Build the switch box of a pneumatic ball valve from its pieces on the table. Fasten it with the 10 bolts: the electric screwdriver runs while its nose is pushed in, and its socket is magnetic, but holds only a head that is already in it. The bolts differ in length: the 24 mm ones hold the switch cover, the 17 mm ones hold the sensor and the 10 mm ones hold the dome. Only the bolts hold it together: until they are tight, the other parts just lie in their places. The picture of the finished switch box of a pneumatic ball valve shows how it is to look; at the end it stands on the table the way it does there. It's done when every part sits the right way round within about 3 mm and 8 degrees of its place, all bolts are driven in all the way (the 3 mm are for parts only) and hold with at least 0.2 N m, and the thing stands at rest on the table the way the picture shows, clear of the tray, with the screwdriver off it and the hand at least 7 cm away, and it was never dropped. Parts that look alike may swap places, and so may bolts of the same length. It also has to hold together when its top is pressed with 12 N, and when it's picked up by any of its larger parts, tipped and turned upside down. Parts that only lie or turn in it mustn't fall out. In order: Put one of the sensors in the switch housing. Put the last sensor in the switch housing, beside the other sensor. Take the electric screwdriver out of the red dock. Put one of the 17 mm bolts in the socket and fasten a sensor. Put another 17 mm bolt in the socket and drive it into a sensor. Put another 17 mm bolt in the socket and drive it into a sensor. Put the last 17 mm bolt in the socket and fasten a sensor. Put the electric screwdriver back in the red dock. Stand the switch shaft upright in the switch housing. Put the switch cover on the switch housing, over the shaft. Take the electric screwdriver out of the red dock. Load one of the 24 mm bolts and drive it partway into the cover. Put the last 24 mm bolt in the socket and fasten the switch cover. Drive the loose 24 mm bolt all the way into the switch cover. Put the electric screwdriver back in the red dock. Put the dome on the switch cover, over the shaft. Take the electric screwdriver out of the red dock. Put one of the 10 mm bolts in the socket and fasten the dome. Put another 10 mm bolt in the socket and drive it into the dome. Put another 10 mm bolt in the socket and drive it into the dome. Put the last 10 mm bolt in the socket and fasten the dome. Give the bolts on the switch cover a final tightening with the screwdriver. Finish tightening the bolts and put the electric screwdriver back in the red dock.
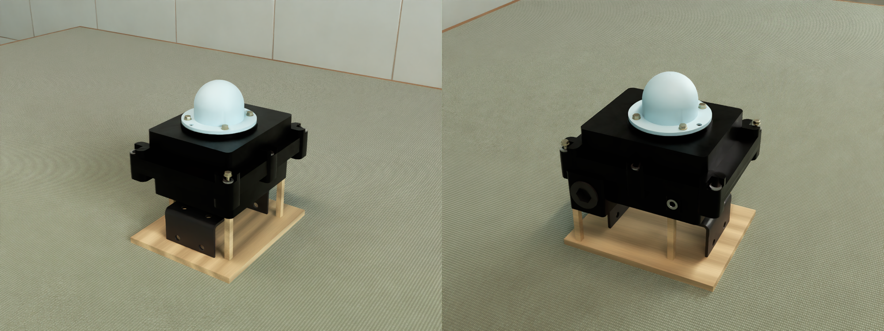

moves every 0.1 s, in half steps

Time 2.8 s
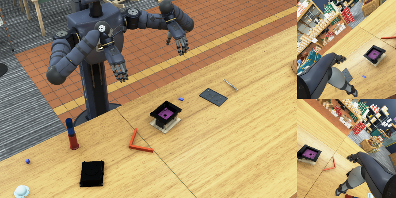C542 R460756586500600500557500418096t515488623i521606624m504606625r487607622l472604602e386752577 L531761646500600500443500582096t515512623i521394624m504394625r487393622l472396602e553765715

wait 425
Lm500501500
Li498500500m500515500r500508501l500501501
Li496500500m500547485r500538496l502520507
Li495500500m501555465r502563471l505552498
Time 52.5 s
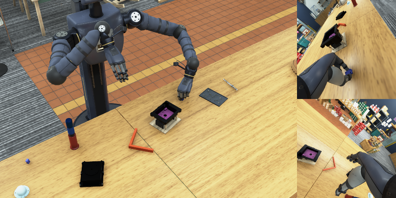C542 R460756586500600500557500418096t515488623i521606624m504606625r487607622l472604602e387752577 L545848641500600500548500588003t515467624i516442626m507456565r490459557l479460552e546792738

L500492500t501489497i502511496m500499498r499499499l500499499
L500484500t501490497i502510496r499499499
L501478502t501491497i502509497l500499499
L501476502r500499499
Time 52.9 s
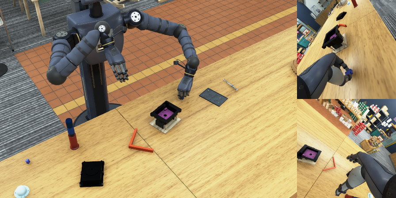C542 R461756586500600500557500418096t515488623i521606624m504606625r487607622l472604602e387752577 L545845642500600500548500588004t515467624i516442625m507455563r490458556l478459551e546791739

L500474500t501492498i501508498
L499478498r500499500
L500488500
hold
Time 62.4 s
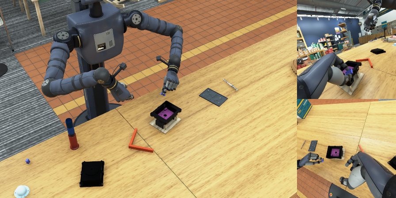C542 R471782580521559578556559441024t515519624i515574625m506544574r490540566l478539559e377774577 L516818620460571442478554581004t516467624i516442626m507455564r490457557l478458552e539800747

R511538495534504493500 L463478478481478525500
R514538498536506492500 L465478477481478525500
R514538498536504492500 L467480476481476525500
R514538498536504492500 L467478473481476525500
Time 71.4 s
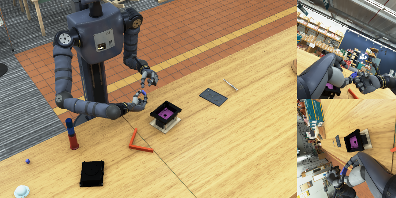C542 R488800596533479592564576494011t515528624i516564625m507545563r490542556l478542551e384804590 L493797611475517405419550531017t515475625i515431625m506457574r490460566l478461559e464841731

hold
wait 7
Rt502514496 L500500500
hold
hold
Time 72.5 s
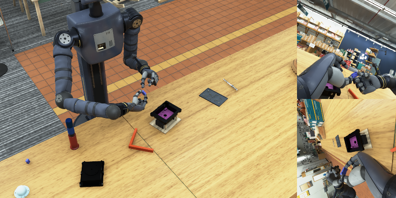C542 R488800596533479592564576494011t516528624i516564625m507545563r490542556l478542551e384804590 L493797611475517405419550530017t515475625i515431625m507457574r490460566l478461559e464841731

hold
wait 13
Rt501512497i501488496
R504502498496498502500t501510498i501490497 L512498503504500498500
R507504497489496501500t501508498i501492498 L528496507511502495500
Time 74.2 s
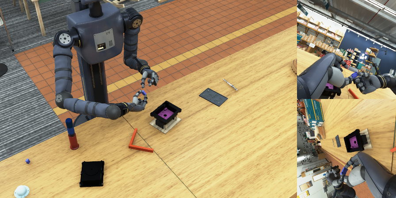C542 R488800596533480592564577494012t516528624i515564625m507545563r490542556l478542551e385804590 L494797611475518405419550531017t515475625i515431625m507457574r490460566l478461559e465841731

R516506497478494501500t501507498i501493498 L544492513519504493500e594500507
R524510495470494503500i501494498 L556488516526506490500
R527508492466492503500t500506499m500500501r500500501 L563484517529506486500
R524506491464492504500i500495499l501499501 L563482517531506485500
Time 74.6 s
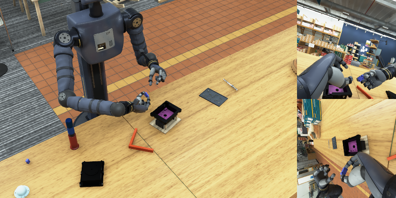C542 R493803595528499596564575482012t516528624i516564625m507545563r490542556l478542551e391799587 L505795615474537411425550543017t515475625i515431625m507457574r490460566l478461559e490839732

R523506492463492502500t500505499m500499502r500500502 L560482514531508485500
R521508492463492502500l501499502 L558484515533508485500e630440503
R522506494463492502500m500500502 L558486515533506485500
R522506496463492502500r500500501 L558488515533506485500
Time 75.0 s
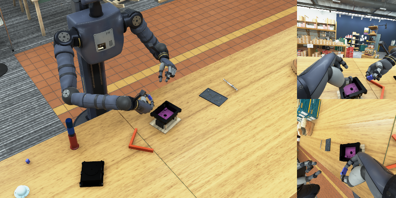C542 R497806593522526594564568466012t515528624i515565625m507544565r490542558l479541553e396792585 L518793618475560424433545558017t515475625i515431625m507457574r490460566l478461559e517827732

R521506497463492502500 L556488516533508485500
R520504495463492502500m500500501 L556488516531508485500
R521504497464492504500t500504499 L556490516531506485500
R520506500464492504500l500500501 L553492515533506485500
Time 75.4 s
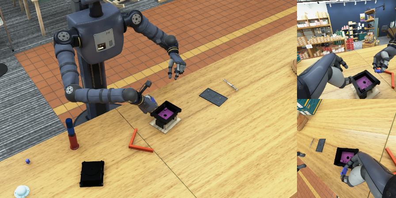C542 R502808592515551585566559453012t515528624i515565625m507544566r490542559l479541553e402787584 L531792623479579442441537572017t515475625i515431625m507457574r490460566l478461559e534812733

R520506500463492502500m500500501 L554490512533506486500
R518508496463492502500 L555488509532508487500
R518510496463492502500i501495499e516474497 L555486509531508485500
R520510500465492501500r500499501 L557486513533506485500
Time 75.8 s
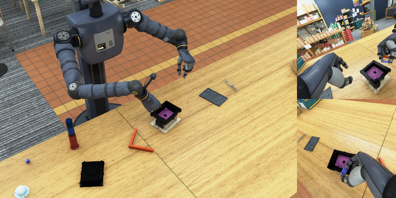C542 R506811591509573568568545443012t515527624i515564625m507544567r490542559l478541554e406782584 L543790626485592464448524582017t515475625i515431625m507457574r490460566l478461559e543799729

R520510500465492501500 L558486515533506485500
R518512500463492502500 L559486512531508485500
R518512500463492502500 L559486512529508486500
R518512500463492502500 L558488515527506487500e517454481
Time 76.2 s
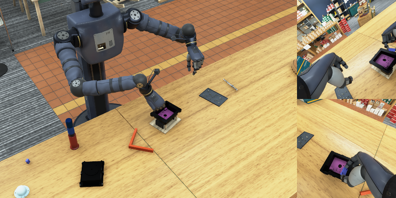C542 R510814590505588546572529437012t515527624i515565625m507544567r490541560l479541554e409778584 L556787630494599487454509589017t515475625i515431625m507457574r490460566l478461559e548789723

R518514500463492502500 L548490513521504488500
R516518501463492502500 L535492508514502491500
R516522501463492502500 L515496504509502496500
R515524499463492502500
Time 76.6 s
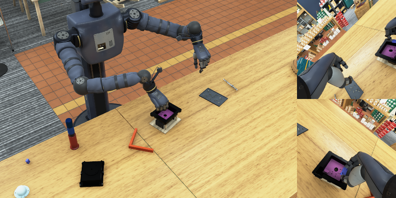C542 R513818589501598520576512436012t515527624i515565625m507544567r490541560l479541554e414776586 L564786632500600500457500590017t515475625i515431625m507457574r490460566l478461559e550783720

R512522503468494502500
R509522505474494501500
R505530502483496501500
R499538498e502510504
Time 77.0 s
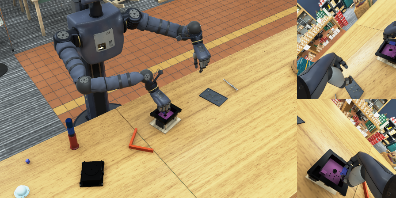C542 R515824589500600501578501438012t515527624i515565625m507544567r490541560l479541554e416777587 L564786633500600500457500590017t515475625i515431625m507457574r490460566l478461559e550783720

R496538497 L500500500
R495536498
R496524502
hold
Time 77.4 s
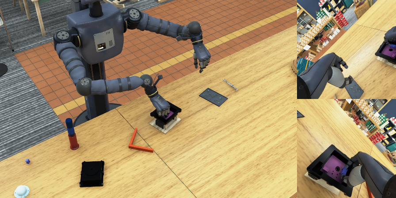C542 R515831588500600501578501438012t515527624i515565625m507544567r490541560l479541554e416780588 L564786632500600500457500590017t515475625i515431625m507457574r490460566l478461559e550783720

R500500500
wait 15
R500500500
R501502502500496500500
R504506505501494497500
R502508504
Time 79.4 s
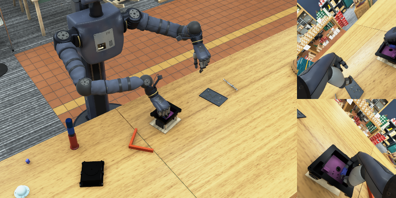C542 R515832589500600501580500440012t515527624i515565625m507544567r490541560l479541554e416781588 L564786633500600500457500590017t515475625i515431625m507457574r490460566l478461559e550783720

R501508502
hold
hold
hold
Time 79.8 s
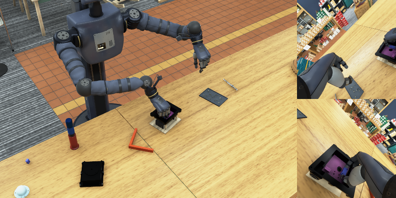C542 R516833589501600501580500440012t515527624i515564625m507544567r490541560l479541554e416781588 L564786633500600500457500590017t515475625i515431625m507457574r490460566l478461559e550783720

hold
hold
hold
hold
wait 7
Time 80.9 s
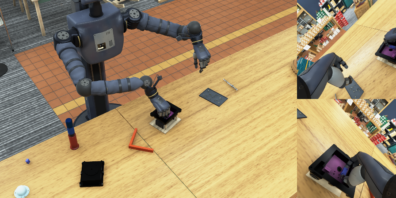C542 R516833589501600501580500440012t515527624i515564625m507544567r490541560l479541554e416781588 L564786633500600500457500590017t515475625i515431625m507457574r490460566l478461559e550783720

hold
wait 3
R497496499
R496494497
hold
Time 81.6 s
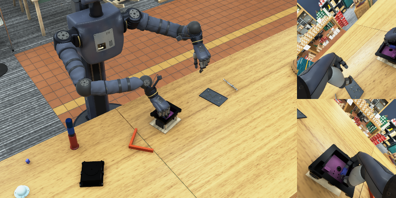C542 R515832589501600501580500440012t515527624i515564625m507544567r490541560l479541554e415781588 L564786633500600500457500590017t515475625i515431625m507457574r490460566l478461559e550783720

R499502498
hold
R500502500
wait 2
R500500500
hold
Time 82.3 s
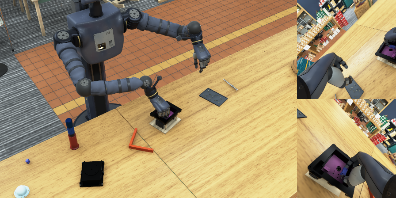C542 R515833589501600501580500440012t515527624i515564625m507544567r490541560l479541554e415781588 L564786633500600500457500590017t515475625i515431625m507457574r490460566l478461559e550783720

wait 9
R500498500
R500494500
Rt501505499
R500500500
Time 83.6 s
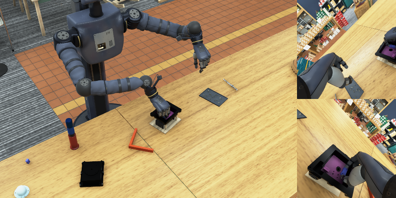C542 R515832589501600501580500440012t515527624i515564625m507544567r490541560l479541554e415781588 L564786633500600500457500590017t515475625i515431625m507457574r490460566l478461559e550783720

R500504500
R501504502
hold
hold
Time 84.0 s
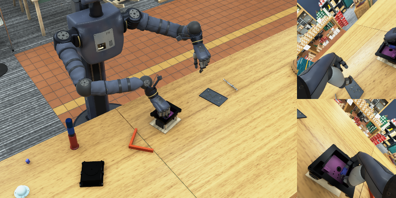C542 R515833589501600501580500440012t516527624i515564625m507544567r490541560l479541554e415781588 L564786632500600500457500590017t515475625i515431625m507457574r490460566l478461559e550783720

hold
hold
Rt500505499
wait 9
R497498499
R496496500
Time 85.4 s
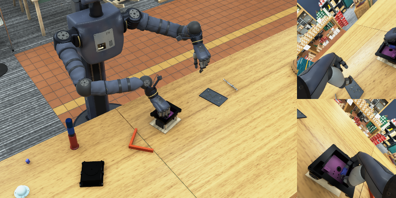C542 R515833589501600501580500440012t515527624i515564625m507544567r490541560l479541554e415781588 L564786633500600500457500590017t515475625i515431625m507457574r490460566l478461559e550783720

R497500499
R499506498
hold
hold
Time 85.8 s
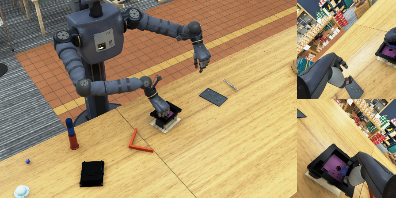C542 R515833588501600501580500440012t515527624i515564625m507544567r490541560l479541554e415782588 L564786633500600500457500590017t515475625i515431625m507457574r490460566l478461559e550783720

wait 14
Rt500503499i500497499
Rt500501500i500499500
R500500500t500499500i500501500
Rt500498500i500503500
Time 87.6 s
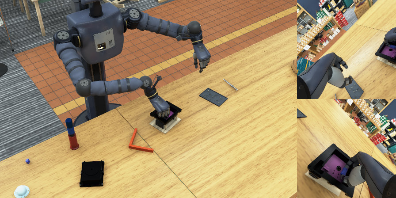C542 R515833589501600501580500440014t515526624i515565626m507544567r490541560l479541554e415782588 L564786633500600500457500590017t515475625i515431625m507457574r490460566l478461559e550783720

Rt500498500
hold
R500496500t501500500
R500484500t500501500i500501500
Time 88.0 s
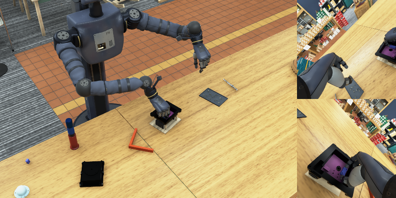C542 R515832589501600501580500440016t515525624i515567625m507544567r490541560l479541554e415781588 L564786633500600500457500590017t515475625i515431625m507457574r490460566l478461559e550783720

R499474498i500502500m500500502r500500502l500500501
R499468498m500499504l500500502
R500464500t500499500m500499505l500500503
R500456500t500499500m500500505r500500502l500500502e504470494
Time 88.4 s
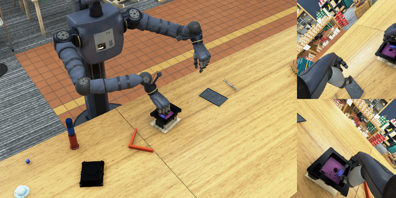C542 R515825588501600501580500440016t515525624i515569625m507543571r490541562l478541557e415779587 L564786632500600500457500590017t515475625i515431625m507457574r490460566l478461559e550783720

R500452500m500500502r500500502l500500502
R498460501m499500502r500500502
R498472501r500500502
R500484500l500499501
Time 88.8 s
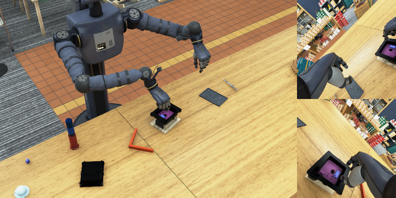C542 R515817588501600501580500440016t515525624i515569625m506543574r490541564l478541558e415774586 L564786633500600500457500590017t515475625i515431625m507457574r490460566l478461559e550783720

Rr500499502l501498502
hold
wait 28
L500498500
R498490501 L500490500
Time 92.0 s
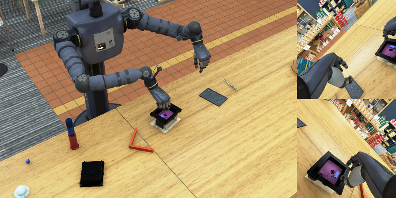C542 R515817589501600501580500440016t515525624i516569625m506543574r490540566l479539560e415773586 L564785633500600500457500590017t515475625i515431625m507457574r490460566l478461559e550783720

R498474501e500472500 L500474500e501474502
R500456500e500452500 L498458501e500454504
R500448500e501446502 L498448501e499446503
R498452501e501450502 L498450501e498450501
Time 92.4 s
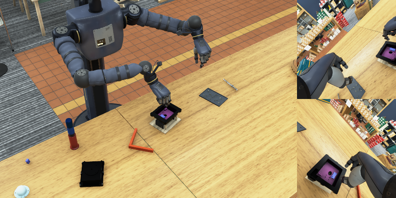C542 R515807589501600501580500440016t515525624i516569625m506543574r490540566l479539560e415765586 L564776633500600500457500590017t515475625i515431625m507457574r490460566l478461559e551775720

R500458500e501456502 L500458500e498456501
R500472500 L500472500
R500488500
hold
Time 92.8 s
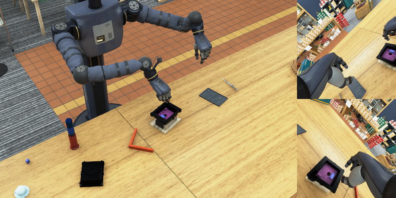C542 R515803589501600501580500440016t515525624i516569625m506543574r490540566l479539560e415759586 L564771633500600500457500590017t515475625i515431625m507457574r490460566l478461559e551769720

hold
hold
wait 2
B500500502
R508500507500498500500 L504500509500498500500 B500500513
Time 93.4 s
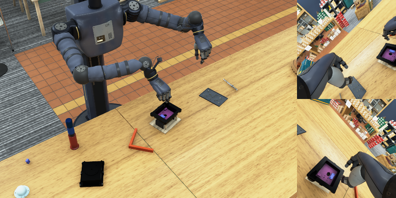C542 R515802589501600501580500440016t515525624i516569625m506543574r490540566l479539560e415759586 L564771633500600500457500590017t515475625i515431625m507457574r490460566l478461559e551769720

R524500522500494500500 L515500533500494500500 B500500531
R545500543500488500500 L529500561500488500500 B500500548
R553498557498486501500 L531498576498486501500 B500500558
R542498551498490501500 L522500565498490501500 B500500560
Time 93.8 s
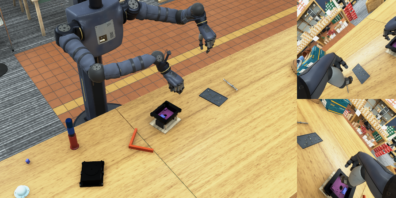C542 R536803610500600501590500457016t515525624i516569625m506543574r490540566l479539560e438759592 L576771663500600500440500580017t515475625i515431625m507457574r490460566l478461559e546768747

R517498527500494500500 L505498535500494500500 B500500555
R495498494500500500500 L494498496502500499500 B500500543
R479500466501506497500 L489498459502506499500 B500500526
R467500445501512497500e468496464 L490498432500510500500
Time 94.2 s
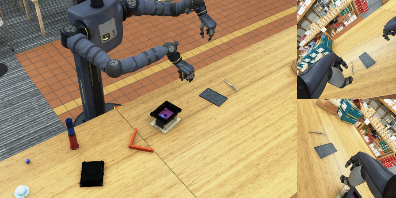C542 R548802629500600501595500470017t515525624i516569625m506543574r490540566l479539560e453759597 L580771687500600499429500571017t515475625i515431625m507457574r490460566l478461559e539768766

R464502437500514500500 L490500423500512500500
R470500450501510502500 L488500437502512499500
R481500474 L493498466
R492498493500502500500 L498498490
